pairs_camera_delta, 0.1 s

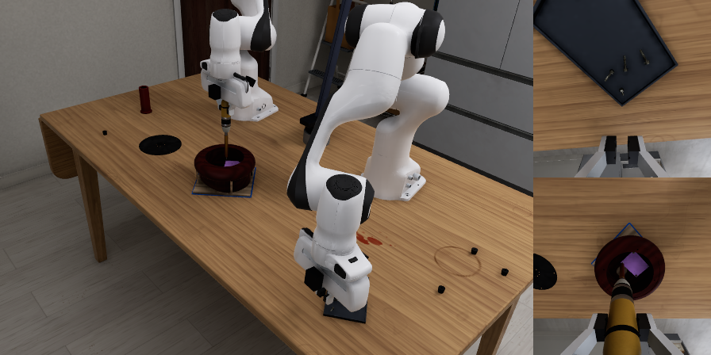R -124 -211 1496, -3 85 52, 66 41 -63, 30. L 128 258 1082, -7 86 50, 57 45 -69, 12. Camera 859, 3 -85 -53

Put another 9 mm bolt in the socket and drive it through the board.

R: position x=+0 y=+2 z=-1 grip=-30 | L: position x=+0 y=+0 z=+0
